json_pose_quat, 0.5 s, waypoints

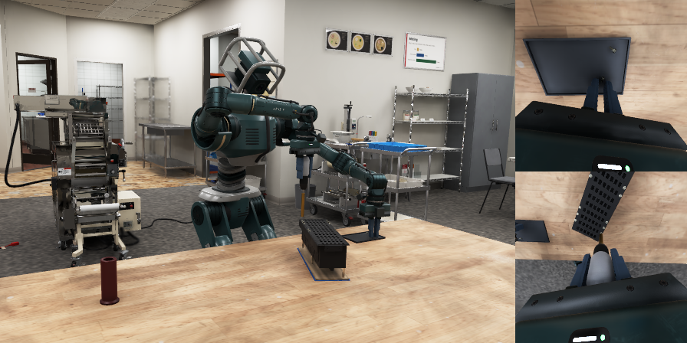R 458 -131 273, 0 -1 -100, 0 -100 1, 35. L 544 205 18, 0 0 -100, 49 87 0, 11. Base. Camera 1454 -1353 502, -70 70 -14, 71 71 2
{"right": {"position": [0.458, -0.131, 0.273], "rotation": [0.003, 1.000, 0.001, -0.002], "gripper": 0.035}, "left": {"position": [0.544, 0.205, 0.018], "rotation": [0.000, -0.251, -0.968, -0.001], "gripper": 0.011}, "base": [0.000, 0.000, 0.000]}

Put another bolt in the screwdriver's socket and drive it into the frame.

{"right": {"rotation": [0.001, 1.000, 0.002, -0.002], "gripper": 0.000}, "left": {"position": [0.543, 0.205, 0.015], "rotation": [0.001, -0.253, -0.967, 0.002]}}
